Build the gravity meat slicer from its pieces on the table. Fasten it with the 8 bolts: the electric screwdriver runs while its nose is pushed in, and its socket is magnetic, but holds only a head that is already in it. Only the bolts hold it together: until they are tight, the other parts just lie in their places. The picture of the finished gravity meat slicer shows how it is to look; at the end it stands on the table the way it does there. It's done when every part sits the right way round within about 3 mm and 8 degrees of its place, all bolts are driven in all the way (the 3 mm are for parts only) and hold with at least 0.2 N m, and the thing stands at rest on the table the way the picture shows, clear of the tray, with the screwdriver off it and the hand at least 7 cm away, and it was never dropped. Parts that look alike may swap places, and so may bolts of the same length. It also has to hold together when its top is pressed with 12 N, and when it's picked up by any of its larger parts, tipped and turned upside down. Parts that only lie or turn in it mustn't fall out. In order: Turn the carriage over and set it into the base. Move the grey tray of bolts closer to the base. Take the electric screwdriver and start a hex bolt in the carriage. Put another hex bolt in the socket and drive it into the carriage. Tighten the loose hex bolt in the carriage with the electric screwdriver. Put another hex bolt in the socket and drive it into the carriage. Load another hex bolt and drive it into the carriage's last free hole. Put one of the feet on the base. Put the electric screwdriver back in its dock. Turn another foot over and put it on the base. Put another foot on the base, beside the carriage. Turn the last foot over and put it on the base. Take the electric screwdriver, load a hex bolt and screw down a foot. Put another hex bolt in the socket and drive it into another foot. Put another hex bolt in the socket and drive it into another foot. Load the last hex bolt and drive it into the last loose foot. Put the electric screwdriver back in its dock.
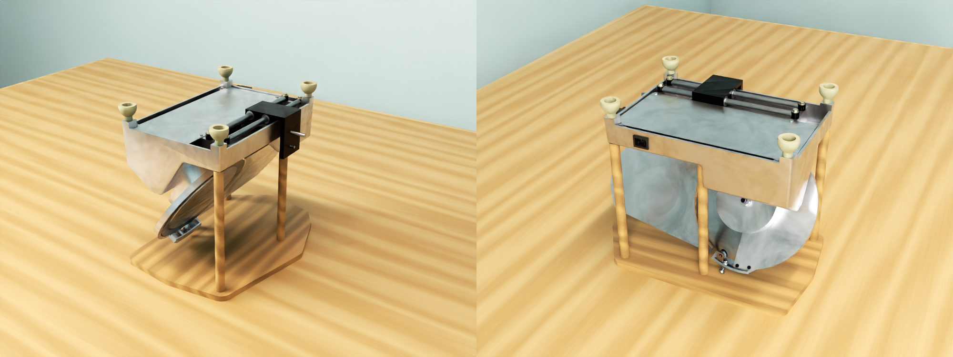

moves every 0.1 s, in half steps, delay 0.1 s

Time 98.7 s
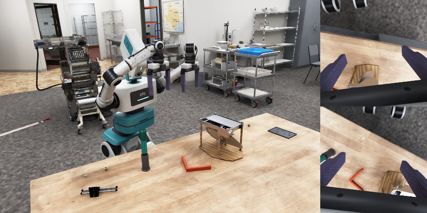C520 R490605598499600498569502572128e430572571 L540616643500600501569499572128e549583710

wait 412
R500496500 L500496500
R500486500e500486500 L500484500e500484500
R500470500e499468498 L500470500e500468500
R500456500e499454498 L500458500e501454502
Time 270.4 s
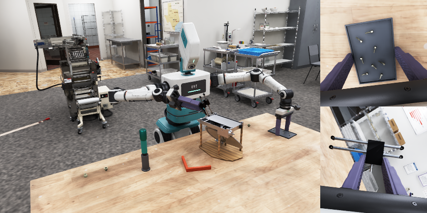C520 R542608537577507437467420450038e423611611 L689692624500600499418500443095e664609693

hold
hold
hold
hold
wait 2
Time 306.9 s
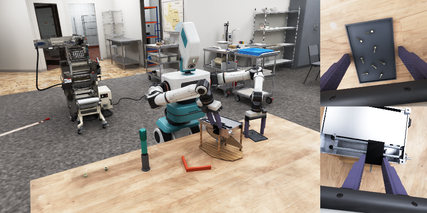C520 R567645562533591526563500423038e485611580 L641692618500600500406500466111e661604686

R500506500
hold
R500500500500500500500
hold
R500500500498500501500
hold
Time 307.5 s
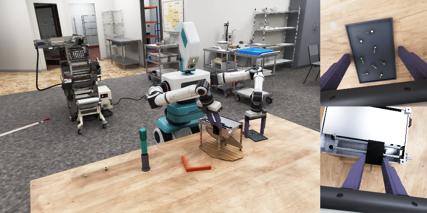C520 R567645562532591527564501423038e485611580 L641692618500600500406500466111e661604686

hold
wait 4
R500500500497500499514
R500502500
hold
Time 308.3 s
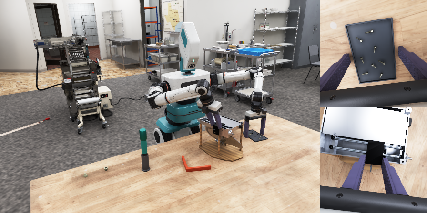C520 R567645562532591527563500423038e485611580 L641692618500600500406500466111e661604686

hold
hold
hold
hold
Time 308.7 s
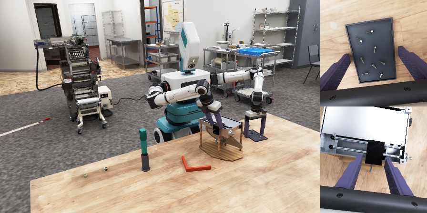C520 R567645562532591526563499423052e485611580 L641692618500600500406500466111e661604686

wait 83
R500498500 L500498500
R499492498 L500492500
R495480496 L499480498500504500474
R492464495 L501464497500514500500
R488452491501502502500 L501456497500526500460
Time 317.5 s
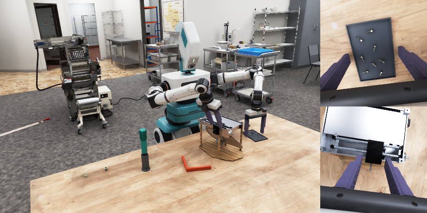C520 R566642561532591526563500423052e485610580 L641689618499600500405500468111e661603687

R479444489500508504500 L501458497500536500460
R464452487497522511505 L501472495500538500460
R442474486495540519500 L501492495500532500460
R422498484492558526500 L501510497500522500460
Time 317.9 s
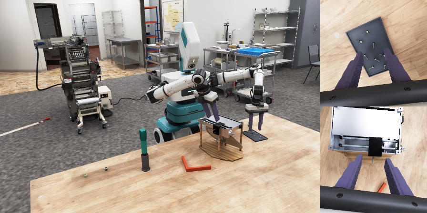C520 R560632559530593521553502416052e485604582 L641681617499600500400499494038e661601687

R407516482490574530500 L500518500
R400524481486584527500 L498516501
R396526483481590523500
R394526483478590518504
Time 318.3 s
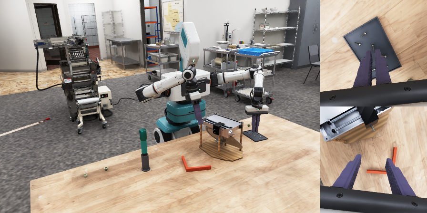C520 R543635555519598502507500400057e469602583 L641684617499600500400499500008e661602687

R393524481476590510500
R393524481472588503500
R391524479467588499500
R393522481464586494505
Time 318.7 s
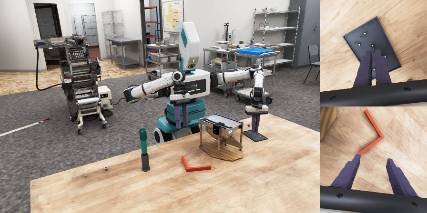C520 R520640551503597474443481420061e451604589 L641684617499600500400499500008e661603687

R392522484460584489500
R393520486456580482500
R395520484452576475500
R399518484453570472504
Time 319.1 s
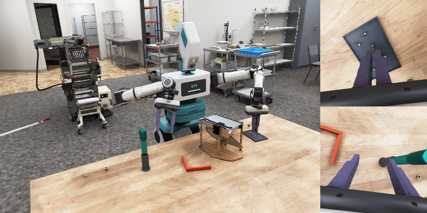C520 R497645547487585449406472478066e435610598 L641684617499600500400499500008e661603687

R409516485456560473500
R430512489462548476500
R454508493472532482500
R474504495483516492500
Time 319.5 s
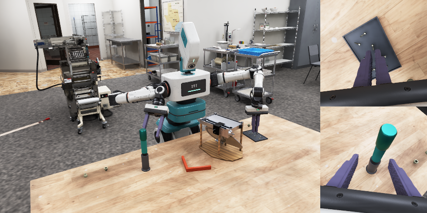C520 R476648543475567430405497531070e422617610 L641684617499600500400499500008e661603687

R489502497493506497500
hold
hold
hold
hold
